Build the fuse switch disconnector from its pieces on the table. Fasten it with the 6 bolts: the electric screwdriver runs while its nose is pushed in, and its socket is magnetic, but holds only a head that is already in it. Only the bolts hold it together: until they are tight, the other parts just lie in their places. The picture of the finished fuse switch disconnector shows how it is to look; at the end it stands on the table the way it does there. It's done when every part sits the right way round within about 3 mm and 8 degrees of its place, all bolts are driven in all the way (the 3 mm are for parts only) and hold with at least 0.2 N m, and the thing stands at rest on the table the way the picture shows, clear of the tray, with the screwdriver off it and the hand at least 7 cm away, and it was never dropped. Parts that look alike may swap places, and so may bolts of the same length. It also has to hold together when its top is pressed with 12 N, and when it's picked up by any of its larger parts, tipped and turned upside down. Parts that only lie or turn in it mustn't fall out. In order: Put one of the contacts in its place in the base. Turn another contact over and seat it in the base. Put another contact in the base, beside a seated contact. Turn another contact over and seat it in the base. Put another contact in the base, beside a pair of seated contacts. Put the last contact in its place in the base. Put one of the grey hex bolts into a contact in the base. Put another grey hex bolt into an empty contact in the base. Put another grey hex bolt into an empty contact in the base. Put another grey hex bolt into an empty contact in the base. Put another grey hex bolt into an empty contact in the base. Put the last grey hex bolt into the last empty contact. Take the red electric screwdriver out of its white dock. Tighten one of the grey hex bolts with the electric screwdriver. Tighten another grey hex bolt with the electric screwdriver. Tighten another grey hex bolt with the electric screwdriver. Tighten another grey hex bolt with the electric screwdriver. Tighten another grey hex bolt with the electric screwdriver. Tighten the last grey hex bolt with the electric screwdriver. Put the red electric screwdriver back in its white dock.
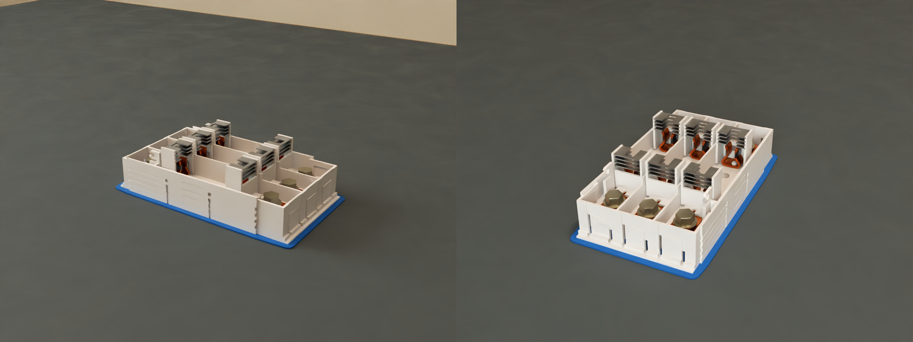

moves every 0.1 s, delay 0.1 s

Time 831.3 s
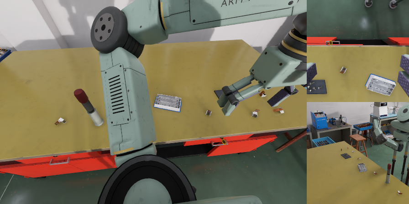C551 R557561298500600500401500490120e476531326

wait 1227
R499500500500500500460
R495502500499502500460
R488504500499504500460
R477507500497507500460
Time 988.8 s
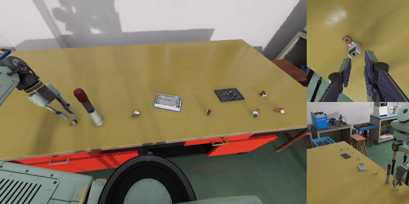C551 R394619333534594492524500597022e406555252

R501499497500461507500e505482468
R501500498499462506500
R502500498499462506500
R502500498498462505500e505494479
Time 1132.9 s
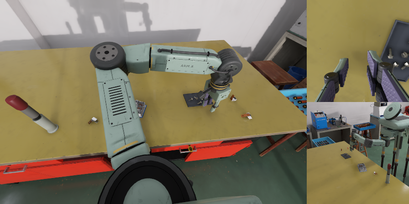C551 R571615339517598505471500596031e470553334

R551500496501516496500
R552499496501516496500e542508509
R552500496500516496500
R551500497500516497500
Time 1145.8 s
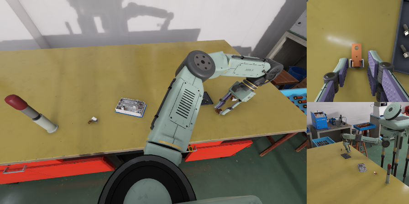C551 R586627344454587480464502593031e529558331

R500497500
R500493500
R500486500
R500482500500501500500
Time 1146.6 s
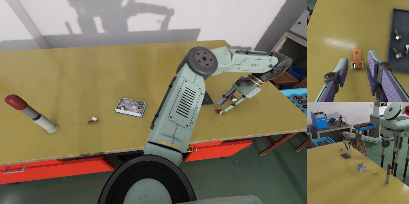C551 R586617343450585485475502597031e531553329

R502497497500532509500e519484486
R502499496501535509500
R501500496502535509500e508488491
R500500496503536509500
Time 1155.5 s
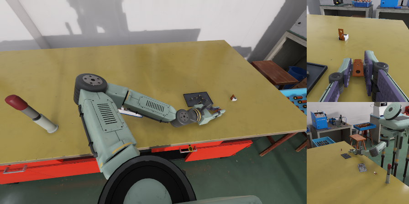C551 R581627341590526534536500407021e443573324

R500489499500499501500
R499484499
R495480501499500504500
R489481503497501508500
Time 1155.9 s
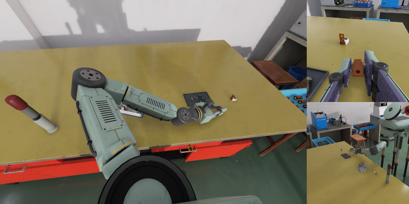C551 R580621341589528535536500407021e444563324

R482485503495500513500
R477489502493500517500e510423476
R479494501493500516500
R484497502495500512500e511456481
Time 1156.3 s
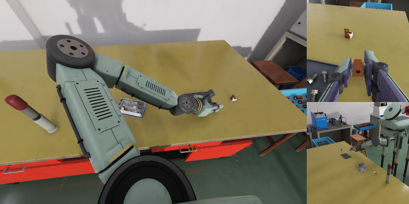C551 R572616342582548531536500407021e447535316

R488500503497500510500e506475487
R490500503497500509500e500487490
R490499502497500509500e496493492
R490499502497500508500e494496493
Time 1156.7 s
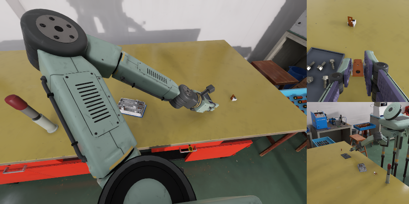C551 R567616343574560529536501407021e448528311

R489499501496500508500e493499494
R489499502496500508500e493501495
R490499501496500508500e495500496
R489500500497500509500e497498496
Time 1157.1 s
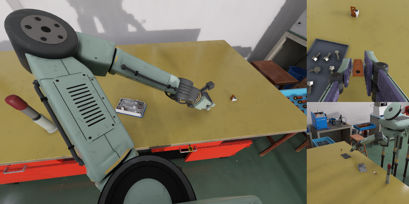C551 R563615344567569526536500407021e445528309

R487500500496500510500e499496496
R482499502494500515500e498500498
R477499502492500520500e496509504
R474499501491501522500e496517510
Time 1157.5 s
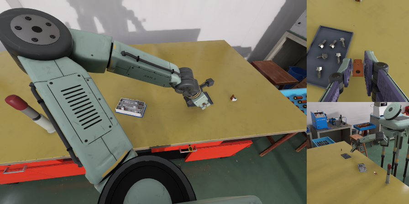C551 R556615344552583521536501407021e444528308

R473499502490501522500e500519515
R472500503490500523500e506518517
R472500504491500523500e511516519
R472500504492500523500e515516520
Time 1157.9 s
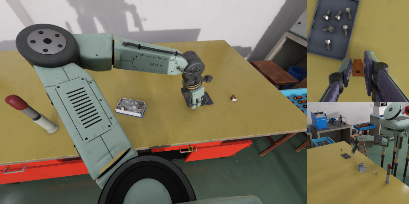C551 R545614345524597509535500406021e445536314

R472500504492500524500e517517522
R473501503492500523500e519518522
R474501503492499522500e519519521
R477505503493499520500e517519519
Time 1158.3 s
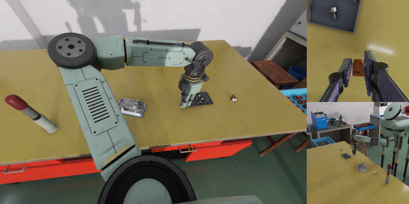C551 R533614346494600497535500406021e451543322

R481510503494500517500e515522517
R487516502497500512500e510523514
R492520501498500507500
R496521501
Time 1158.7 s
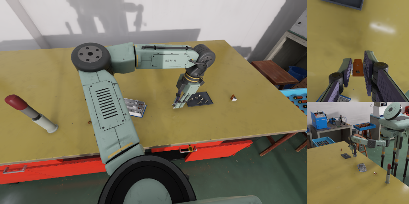C551 R528620347477597491535500406021e455552328

R499519501
R501514500
R501509500
R500504500
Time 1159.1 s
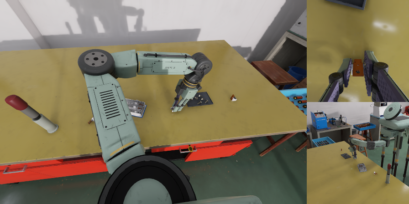C551 R527626347476597491535500406021e456556329

hold
hold
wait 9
R500501500
R500502500500500501500
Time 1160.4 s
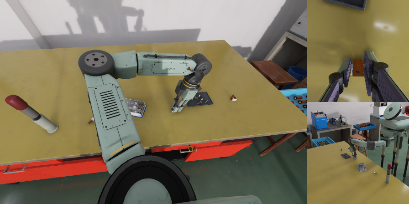C551 R527627347476597491535500406021e455556329

R500504500499500501500
R500504500
R500503500
R500502500
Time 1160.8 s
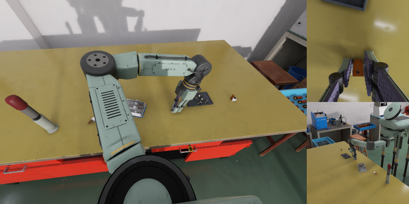C551 R527628347475596490535499406021e456556329

hold
R501502500
R500500500
hold
R500500500
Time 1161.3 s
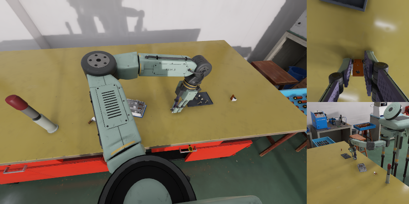C551 R527628347475596490535500406021e456557329

hold
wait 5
R500500500500500500515
R500500500500500500510
hold
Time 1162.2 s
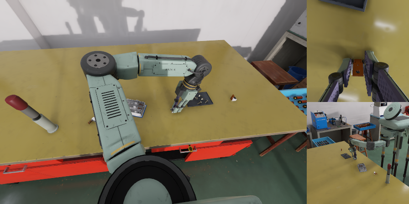C551 R528628347475596490535499406029e456557329

hold
hold
hold
hold
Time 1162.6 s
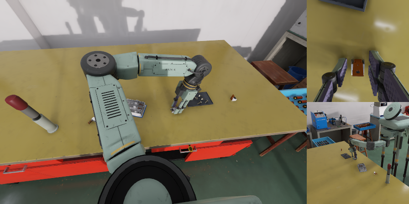C551 R528628347475596490535499406030e456557329

hold
hold
R500498500
R500494500
R499488500
